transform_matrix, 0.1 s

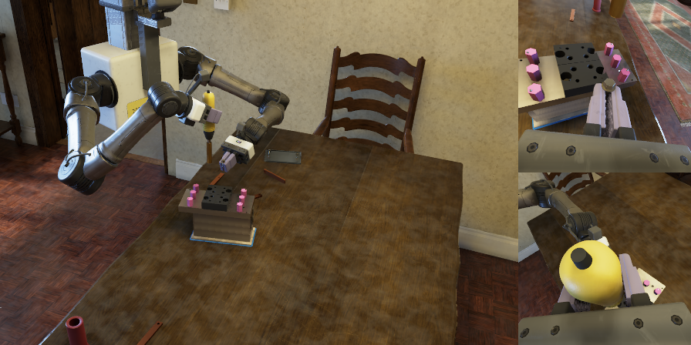R 526 -129 406, 16 87 -47, 98 -18 0, 35. L 510 -53 196, 11 -94 -34, -99 -12 3, 5. Base. Camera 1512 -1136 1046, -54 67 -51, 77 64 4
right matrix: 0.081 0.985 0.155 0.526 0.465 -0.175 0.868 -0.129 0.882 0.002 -0.472 0.406; gripper: 0.035
left matrix: 0.068 -0.992 0.105 0.510 -0.332 -0.122 -0.935 -0.053 0.941 0.029 -0.338 0.196; gripper: 0.005
base: 0.000 0.000 0.000

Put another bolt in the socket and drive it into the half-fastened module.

right matrix: 0.081 0.985 0.155 0.526 0.465 -0.175 0.868 -0.130 0.881 0.002 -0.472 0.406; gripper: 0.020
left matrix: 0.026 -0.996 0.086 0.519 -0.246 -0.089 -0.965 -0.094 0.969 0.004 -0.247 0.207; gripper: 0.000
